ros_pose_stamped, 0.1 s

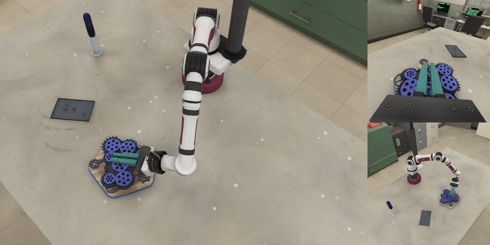R 508 73 91, 41 -85 -34, -89 -46 6, 6. Camera 731 574 1024, -42 -39 -82, -68 73 0
pose: {position: {x: 0.5076, y: 0.0728, z: 0.0915}, orientation: {x: 0.707, y: -0.410, z: 0.478, w: 0.322}}
gripper: {position: 0.0060}

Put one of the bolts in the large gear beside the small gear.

pose: {position: {x: 0.5177, y: 0.1131, z: 0.0800}, orientation: {x: 0.705, y: -0.332, z: 0.563, w: 0.274}}
gripper: {position: 0.0000}
